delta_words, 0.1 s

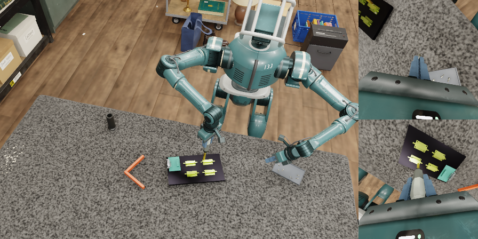R 170 1173 785, -1 100 0, -73 0 -68, 27. L 489 1288 764, -52 83 20, 78 37 50, 2. Base. Camera 1359, 3 79 62, 100 -3 0

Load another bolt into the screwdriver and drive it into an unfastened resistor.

R down 5 tipaway 0 close 27 L left 47 up 12 tipaway 14 ccw 11 tipleft 11 open 1
